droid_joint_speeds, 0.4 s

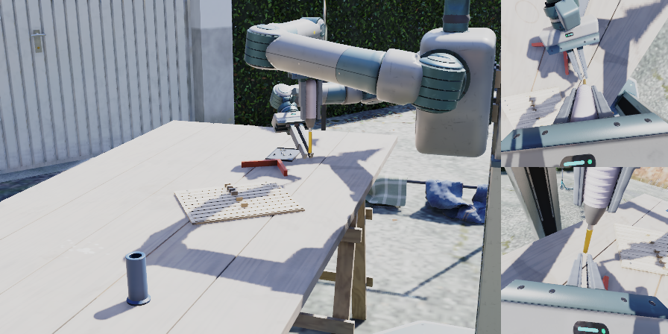R joints 59 47 -67 93 126 -89 91, 483 -173 70, -54 63 -56, 76 65 0, 10. L joints 99 -4 -87 95 -81 92 44, 471 -159 196, -1 0 -100, -82 -57 0, 35. Torso joints 619. Base. Camera -41 1696 618, 34 -89 -29, -94 -35 -2

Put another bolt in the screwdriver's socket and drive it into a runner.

[0.00, 0.00, 0.00, 0.00, 0.00, 0.00, 0.00, 0.92, 0.02, 0.00, 0.02, -0.01, 0.02, 0.02, -0.01, 1.00, 0.000, 0.000, 0.000, 0.000]
